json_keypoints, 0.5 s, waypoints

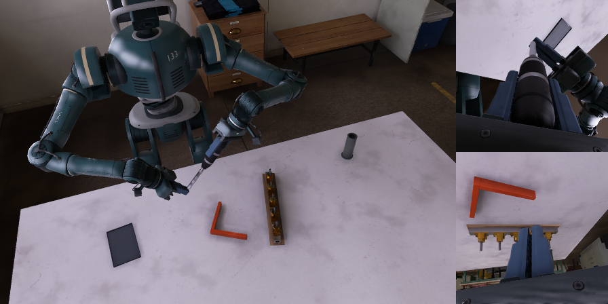R 423 -10 160, -4 64 -77, -99 -12 -4, 3. L 408 109 292, 3 -65 -76, 47 -66 58, 33. Base. Camera 1198 -37 1123, -67 17 -72, 29 96 -5
{"right": {"points": [427.8, -86.4, 252.4, 433.9, -8.8, 160.3, 411.5, -11.5, 159.4]}, "left": {"points": [404.4, 186.5, 383.3, 420.8, 91.4, 307.2, 395.6, 126.5, 276.5]}, "base": [0.0, 0.0, 0.000]}

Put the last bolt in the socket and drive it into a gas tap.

{"right": {"points": [426.5, -79.7, 260.4, 431.5, -2.0, 168.5, 411.2, -4.5, 167.6]}, "left": {"points": [404.3, 187.4, 384.7, 412.9, 103.0, 299.2, 403.4, 116.1, 287.6]}, "base": [0.1, -0.1, 0.000]}
